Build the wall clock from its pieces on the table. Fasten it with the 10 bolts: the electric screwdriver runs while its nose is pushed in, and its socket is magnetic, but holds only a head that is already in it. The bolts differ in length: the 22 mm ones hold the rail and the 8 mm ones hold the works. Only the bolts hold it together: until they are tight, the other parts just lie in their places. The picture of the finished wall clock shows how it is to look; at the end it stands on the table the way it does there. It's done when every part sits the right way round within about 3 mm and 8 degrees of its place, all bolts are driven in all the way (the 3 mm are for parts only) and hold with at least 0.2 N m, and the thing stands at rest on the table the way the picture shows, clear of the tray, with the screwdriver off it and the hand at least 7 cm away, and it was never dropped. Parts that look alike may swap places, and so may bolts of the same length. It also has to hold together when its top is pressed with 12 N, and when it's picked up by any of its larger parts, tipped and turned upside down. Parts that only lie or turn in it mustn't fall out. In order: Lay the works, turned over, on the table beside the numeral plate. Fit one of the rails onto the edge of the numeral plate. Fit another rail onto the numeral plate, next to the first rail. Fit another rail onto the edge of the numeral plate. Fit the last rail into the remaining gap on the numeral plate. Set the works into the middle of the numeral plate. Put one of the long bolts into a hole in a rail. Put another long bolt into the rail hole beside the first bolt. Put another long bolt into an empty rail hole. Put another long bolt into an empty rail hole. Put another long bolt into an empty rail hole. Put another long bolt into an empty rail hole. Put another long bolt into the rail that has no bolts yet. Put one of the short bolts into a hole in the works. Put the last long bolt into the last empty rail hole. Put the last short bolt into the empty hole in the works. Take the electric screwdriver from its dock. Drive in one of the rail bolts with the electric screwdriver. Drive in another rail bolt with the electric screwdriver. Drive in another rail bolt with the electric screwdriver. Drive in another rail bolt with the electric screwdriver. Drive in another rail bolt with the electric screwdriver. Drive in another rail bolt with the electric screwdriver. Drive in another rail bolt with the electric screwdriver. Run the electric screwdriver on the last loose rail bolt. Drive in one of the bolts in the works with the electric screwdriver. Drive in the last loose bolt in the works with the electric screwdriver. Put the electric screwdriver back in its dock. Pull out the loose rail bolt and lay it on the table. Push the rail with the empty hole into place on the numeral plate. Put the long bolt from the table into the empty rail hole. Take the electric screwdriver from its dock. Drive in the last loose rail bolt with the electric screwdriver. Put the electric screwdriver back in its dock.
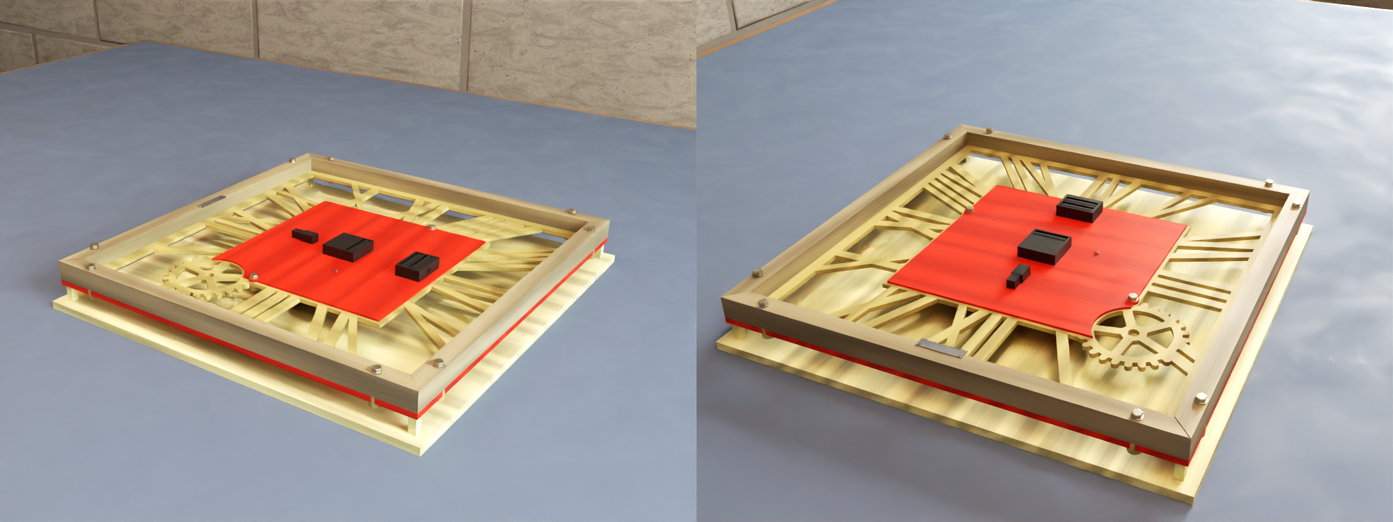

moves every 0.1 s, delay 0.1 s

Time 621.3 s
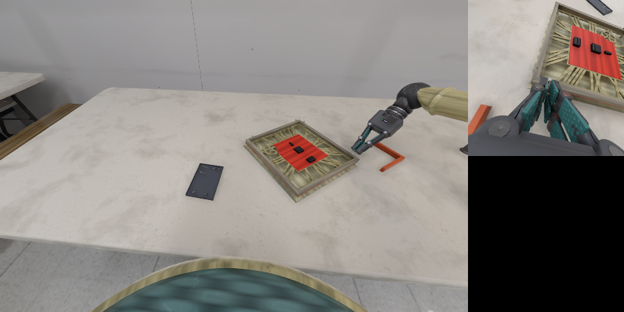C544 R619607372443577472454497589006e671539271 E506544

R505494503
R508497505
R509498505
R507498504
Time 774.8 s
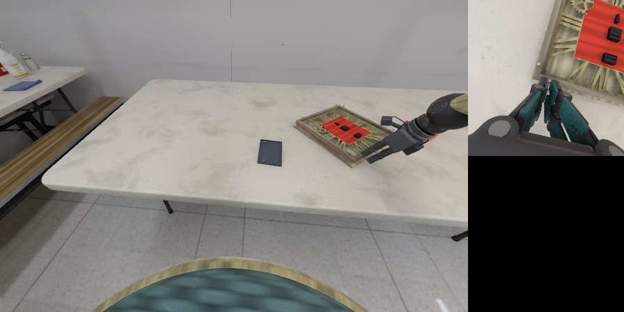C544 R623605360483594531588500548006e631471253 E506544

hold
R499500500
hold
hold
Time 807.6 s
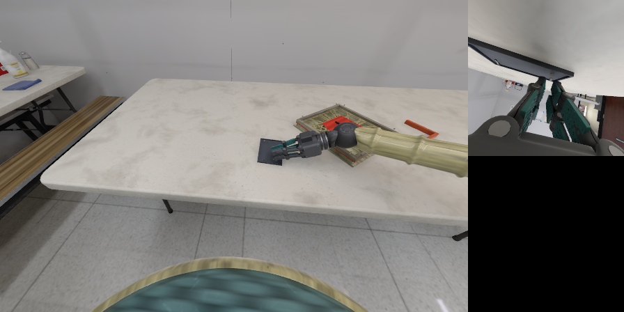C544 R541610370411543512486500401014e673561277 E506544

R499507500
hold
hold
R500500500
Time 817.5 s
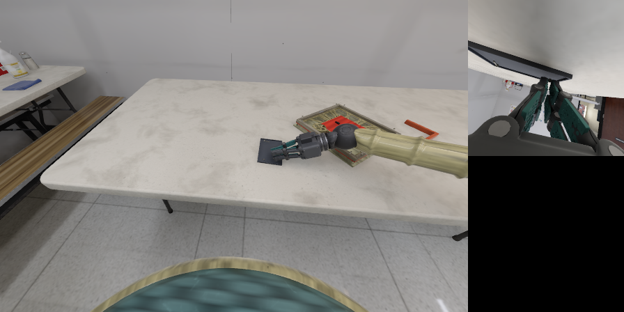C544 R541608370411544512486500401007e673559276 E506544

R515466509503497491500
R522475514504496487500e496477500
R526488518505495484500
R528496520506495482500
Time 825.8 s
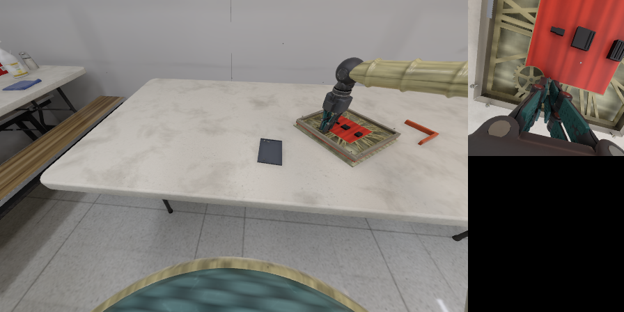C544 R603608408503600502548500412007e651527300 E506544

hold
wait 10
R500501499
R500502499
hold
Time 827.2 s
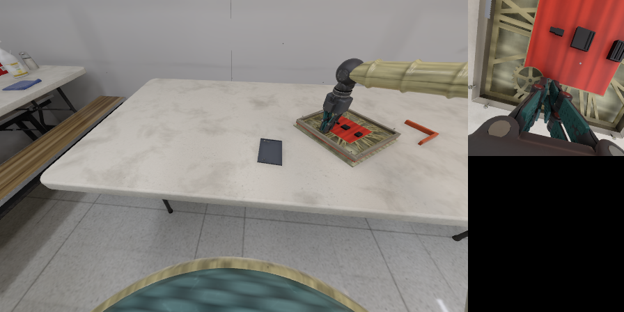C544 R603608408503600502548500412007e651527300 E506544

R500500500
hold
R499500501
hold
R500500500
R501500499
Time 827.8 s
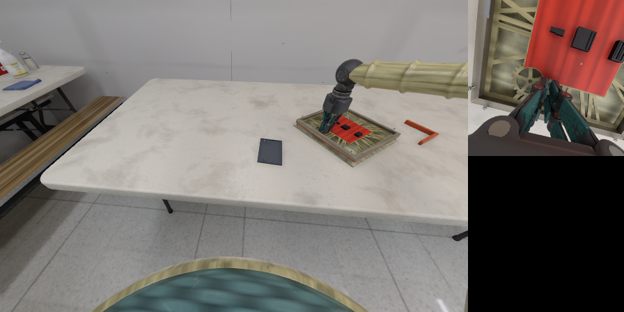C544 R603608408503600502548500412007e651527300 E506544

R501501500
hold
R499500500
hold
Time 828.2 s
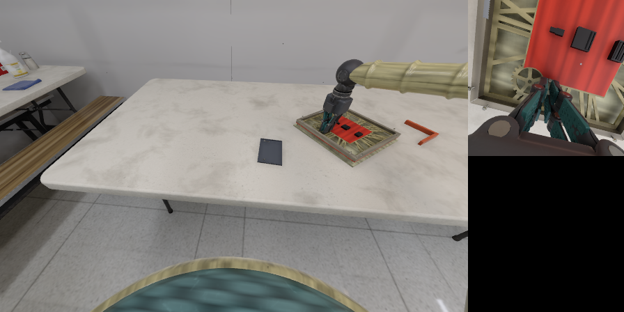C544 R603608408503600502548500412007e651527300 E506544

hold
R500499500
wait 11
R499501500
hold
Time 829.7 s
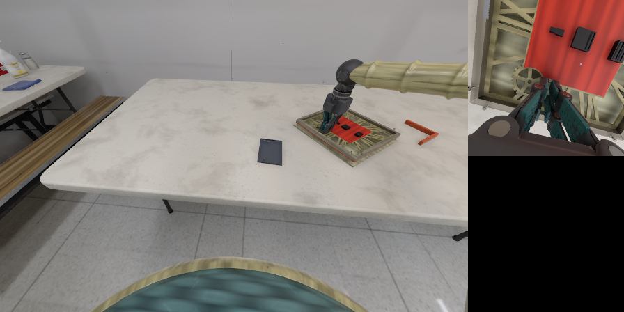C544 R603609408503600502548500412007e651527300 E506544

R500499500
R500499500
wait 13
R499500499
hold
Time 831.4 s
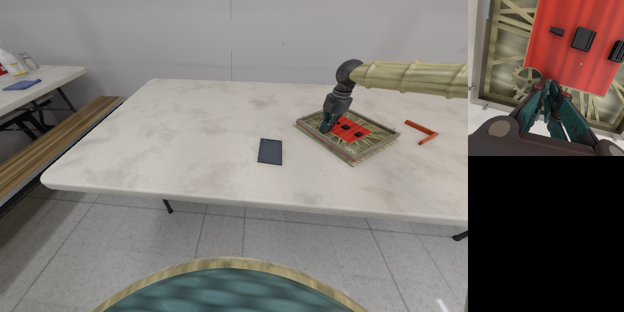C544 R603608408503600502548500412007e651527300 E506544

R499501499
hold
R500501500
R500501500
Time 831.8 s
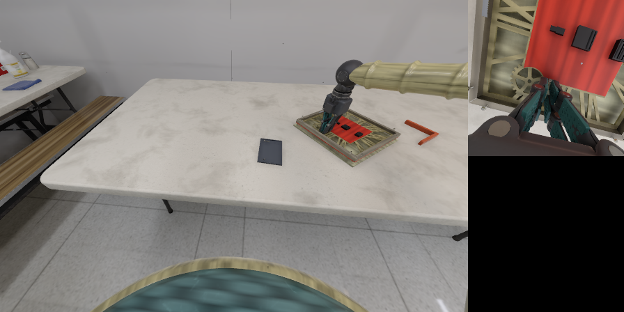C544 R603609408503600502548500412007e651527300 E506544

hold
hold
hold
hold
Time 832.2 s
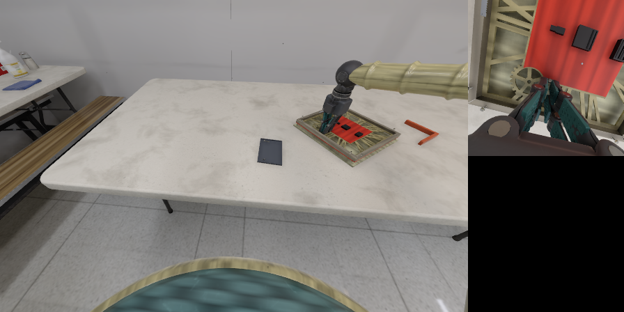C544 R603609408503600502548500412007e651527300 E506544

hold
hold
hold
hold
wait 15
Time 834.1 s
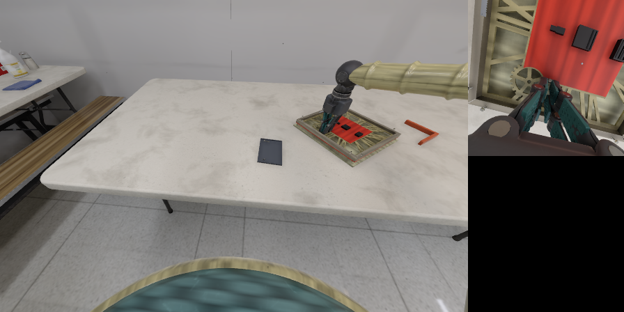C544 R603609408503600502548500412007e651527300 E506544

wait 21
R499499501
hold
R499500501
hold
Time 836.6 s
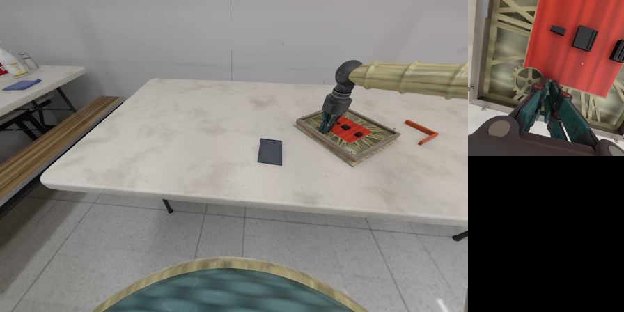C544 R603609409503600502548500412007e651527300 E506544

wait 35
R499500499
hold
R500499499
R500499499
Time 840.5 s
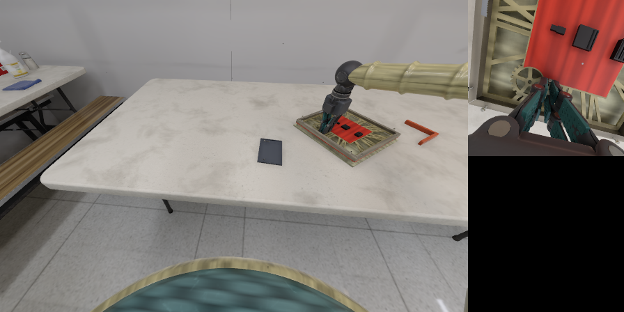C544 R603609408503600502548500412007e651527300 E506544

hold
hold
hold
hold
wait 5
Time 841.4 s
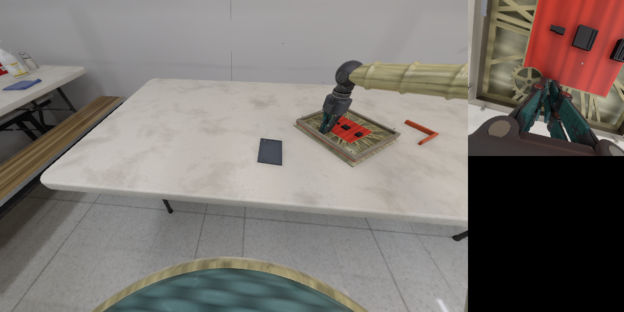C544 R603609408503600502548500412007e651527300 E506544

hold
hold
hold
hold
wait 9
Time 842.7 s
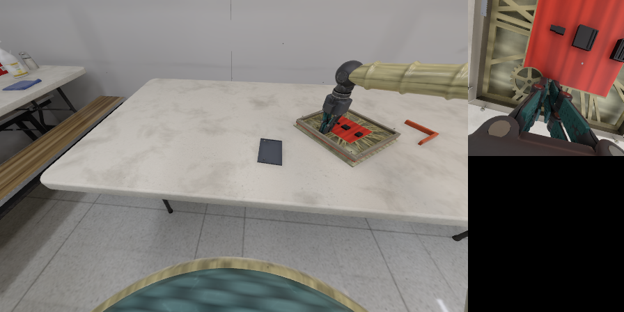C544 R603609408503600502548500412007e651527300 E506544

hold
hold
hold
hold
hold
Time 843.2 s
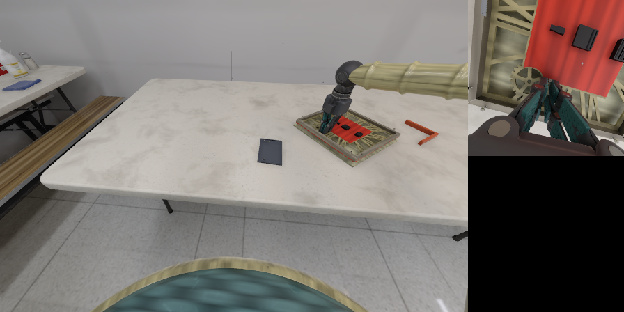C544 R603609408503600502548500412007e651527300 E506544

hold
hold
hold
hold
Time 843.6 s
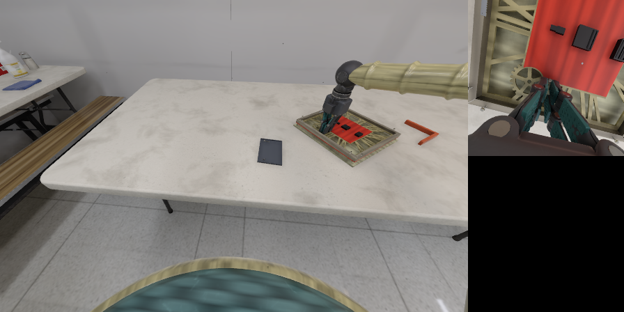C544 R603609408503600502548500412007e651527300 E506544

hold
hold
hold
hold
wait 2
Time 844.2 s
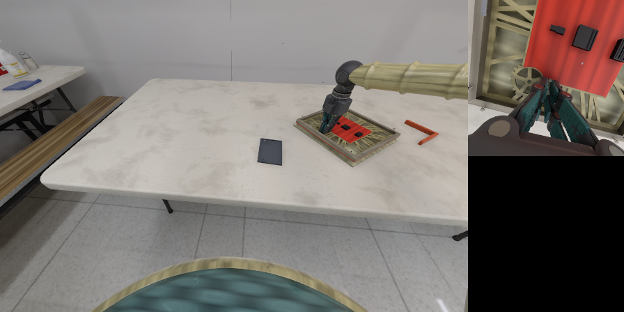C544 R603609408503600502548500412007e651527300 E506544

hold
hold
hold
hold
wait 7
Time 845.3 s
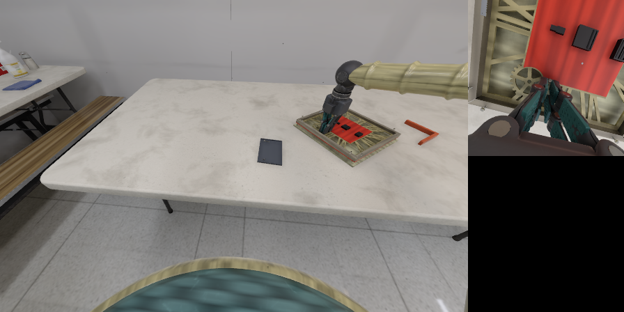C544 R603609408503600502548500412007e651527300 E506544

hold
hold
hold
hold
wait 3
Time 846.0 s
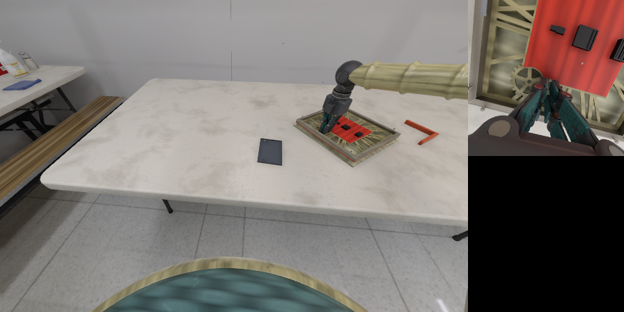C544 R603609408503600502548500412007e651527300 E506544

hold
hold
hold
hold
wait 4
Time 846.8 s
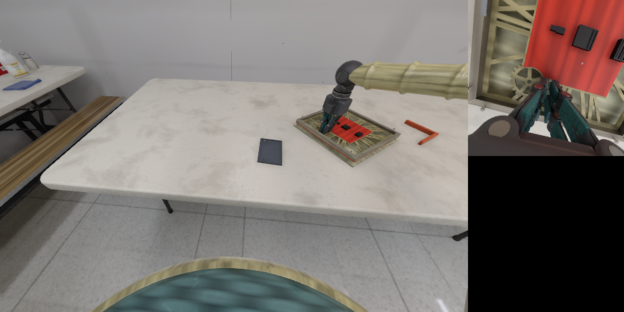C544 R603609408503600502548500412007e651527300 E506544

hold
hold
hold
hold
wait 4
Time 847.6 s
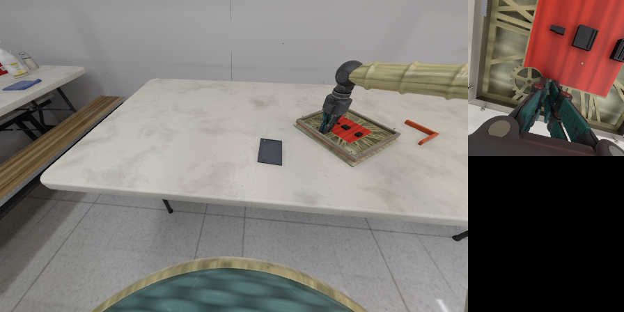C544 R603609408503600502548500412007e651527300 E506544

hold
hold
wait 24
R499499500500500500505
hold
